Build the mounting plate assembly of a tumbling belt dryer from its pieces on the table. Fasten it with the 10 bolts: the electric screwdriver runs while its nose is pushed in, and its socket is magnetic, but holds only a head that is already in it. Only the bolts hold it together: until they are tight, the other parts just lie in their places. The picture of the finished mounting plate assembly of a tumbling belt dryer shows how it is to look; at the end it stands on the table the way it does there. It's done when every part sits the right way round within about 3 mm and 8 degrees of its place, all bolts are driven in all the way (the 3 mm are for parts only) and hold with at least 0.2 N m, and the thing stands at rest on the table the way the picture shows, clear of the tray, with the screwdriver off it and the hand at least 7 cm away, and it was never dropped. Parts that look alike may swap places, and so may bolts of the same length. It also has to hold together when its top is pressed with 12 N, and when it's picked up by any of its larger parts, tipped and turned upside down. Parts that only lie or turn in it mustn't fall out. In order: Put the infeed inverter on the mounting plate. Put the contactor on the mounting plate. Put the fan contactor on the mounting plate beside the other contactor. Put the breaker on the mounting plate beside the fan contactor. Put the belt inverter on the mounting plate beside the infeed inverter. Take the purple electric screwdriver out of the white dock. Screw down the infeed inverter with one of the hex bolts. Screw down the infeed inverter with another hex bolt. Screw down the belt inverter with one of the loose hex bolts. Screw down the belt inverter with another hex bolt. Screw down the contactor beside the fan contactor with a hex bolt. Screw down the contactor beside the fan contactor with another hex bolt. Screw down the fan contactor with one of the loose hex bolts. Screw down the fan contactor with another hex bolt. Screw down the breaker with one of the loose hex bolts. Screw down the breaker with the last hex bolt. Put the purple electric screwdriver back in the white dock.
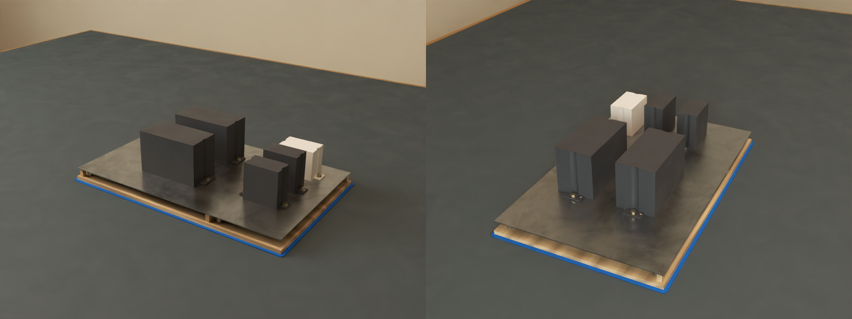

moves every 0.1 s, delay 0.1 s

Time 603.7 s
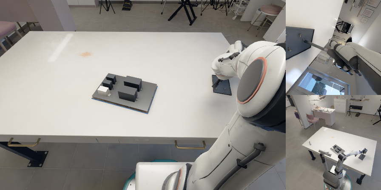C550 R637612400594532512487501599000t593635613i530546598m508545582r483546576l459559563e549532279 E500550

R499499499500504500500
R499500499500507501500
R498500498500512501500
R496499498500515500500
R496500498500516500500
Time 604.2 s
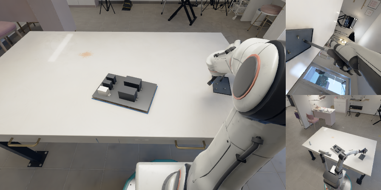C550 R637612399595531497503500600000t593635613i530546598m508545582r483546576l459559563e549533284 E500550

R496500498500517500500
R495499498499517501500
R494499499499517500500
R494499499500517500500
R494499499500517500500
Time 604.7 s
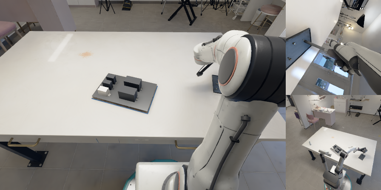C550 R635612397590531471530501595000t593635613i530546598m508545581r483546576l459559563e549536294 E500550

R494499498500517500500
R493499499500517500500
R493499500500517500500
R493499500500517500500
R492499500500517499500
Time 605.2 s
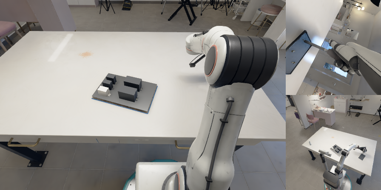C550 R630612395575532442561501580000t593635613i530546598m508546581r483546575l459559563e549545311 E500550

R492499500500517499500
R492499501500518500500
R492499501499517500500
R491499502499517500500
R492499502500515499500
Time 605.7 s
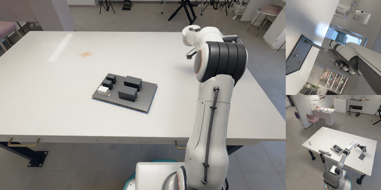C551 R625612394556532424580502560000t593635613i530546598m508546581r483546575l459559563e550555322 E500550

R494499503500512499500
R495499502499510500500
R496499502499508500500
R497499502500506500500
R497499502500505500500r500502497
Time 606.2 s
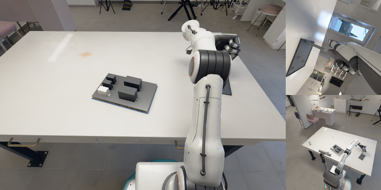C551 R621612395541531414590502543000t593635613i530546598m508546581r483546575l459559563e551567333 E500550

hold
hold
Rr500502497
R500499498
hold
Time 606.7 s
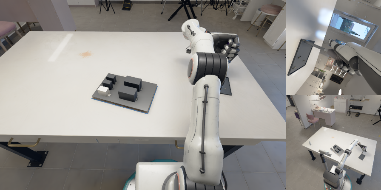C551 R620612396538530413591502541000t593635613i530546598m508546581r484545575l459559563e552571336 E500550

hold
hold
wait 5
R499498499
hold
R499496500
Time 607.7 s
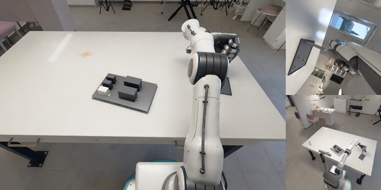C551 R620612395538531413591502540000t593635613i530546597m508546581r484545575l459559563e552570335 E500550

R500494499501500499500
R500493499
R501491498502500501500
R503487497504499503500
R508486493506498505500
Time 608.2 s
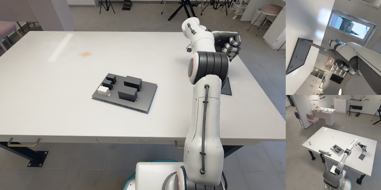C551 R621609395538532413591501541000t593635613i530546597m508546581r484545575l459559563e552569334 E500550

R515492488510497509500
R521500484513495513500
R523505483516494515500
R523509483518493517500
R523513484519493517500
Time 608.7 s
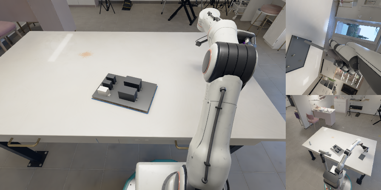C551 R630610389535554424587512549000t593635613i530546597m508546581r484546575l459559563e555555322 E500550

R522516486519493517500
R521521488519493518500
R520524490520493518500
R519527492519493517500
R516527494518494516500
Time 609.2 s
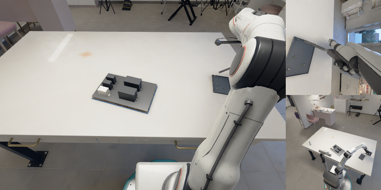C550 R642625384519585450573522565000t593635613i530546597m508546581r484546575l459559563e562542301 E500550

R514528495518495515500
R512528497517495514500
R510527499515495512500
R508526500514496511500
R506521500512497509500
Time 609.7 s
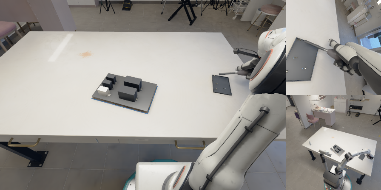C550 R646640384502596472562521576000t593635613i530546597m508546581r484545575l459559563e567541296 E500550

R504516500509498506500
R500509501505499503500
R498505501
R498501500
hold
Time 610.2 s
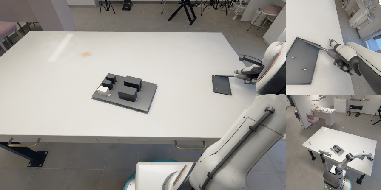C550 R647648385495598480558519579000t593635613i530546597m508546581r484545575l459559563e571542296 E500550

hold
R500498500
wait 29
R499499500
R498501501501500501500
R497503502
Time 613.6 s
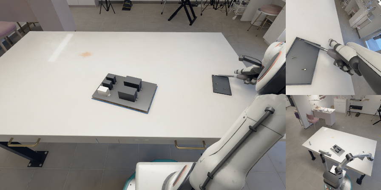C550 R647648385495598481558519579000t593635613i530546597m508546581r484545575l459559563e571543296 E500550

R497504502
R497503502
R498502502
R498501502
R497502502
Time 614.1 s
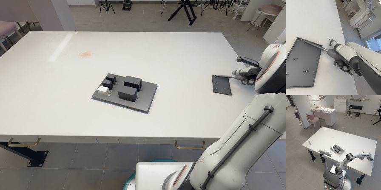C550 R646651387494598481558519579000t593635613i530546597m508546581r484546575l459559563e572543297 E500550

R497502502i500500495
R497502501
R497501501r500502497
hold
hold
